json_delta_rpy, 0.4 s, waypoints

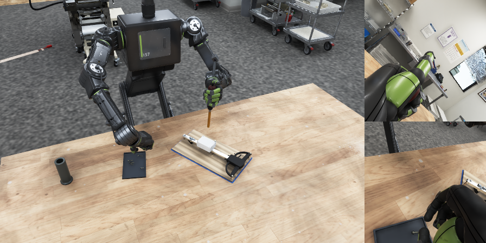R 503 -215 43, -18 -11 -98, -54 84 0, 3, tips 17 34 106, 18 60 108, 6 43 74, -10 40 66, -21 39 60. L 576 27 311, 34 -93 11, -93 -35 -8, 0, tips 66 -95 79, 21 -40 77, 5 -33 69, -11 -33 68, -29 -47 76. Base. Camera 1402 -387 907, -73 30 -62, 38 93 1

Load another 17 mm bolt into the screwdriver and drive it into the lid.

{"right": {"position": {"x": -0.2, "y": 0.0, "z": -37.3}, "rotation": {"roll": 0.0, "pitch": 0.1, "yaw": 0.7}, "thumb": {"thumb_x": 0.1, "thumb_y": 0.7, "thumb_z": 0.4}, "index": {"index_x": 0.0, "index_y": 0.1, "index_z": 0.0}, "middle": {"middle_x": -0.1, "middle_y": 0.1, "middle_z": 0.0}, "ring": {"ring_x": 0.0, "ring_y": 0.1, "ring_z": 0.3}, "little": {"little_x": 0.2, "little_y": 0.0, "little_z": 0.1}}, "left": {"position": {"x": 0.3, "y": 0.1, "z": 0.2}, "rotation": {"roll": 0.3, "pitch": 0.1, "yaw": 0.0}, "thumb": {"thumb_x": -2.2, "thumb_y": -1.0, "thumb_z": 1.5}, "index": {"index_x": 0.4, "index_y": -0.8, "index_z": -3.2}, "middle": {"middle_x": 0.0, "middle_y": -2.1, "middle_z": -3.8}, "ring": {"ring_x": -0.1, "ring_y": -1.9, "ring_z": -3.0}, "little": {"little_x": -0.1, "little_y": 0.2, "little_z": -1.6}}, "base": {"forward": -0.1, "left": -0.2, "turn_left": 0.0}}
